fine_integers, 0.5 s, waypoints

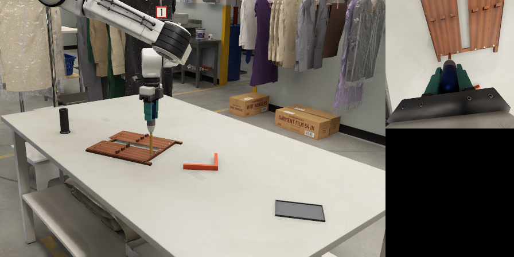R 679 29 177, -1 -1 -100, 90 43 -1, 34. Base. Camera -189 -1248 644, 61 72 -32, 77 -64 3
67911,2918,17730,-16781,-26549,142,3419,0,0,0

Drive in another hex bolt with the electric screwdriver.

67924,2905,17397,-16764,-26532,8,22,3,-1,0
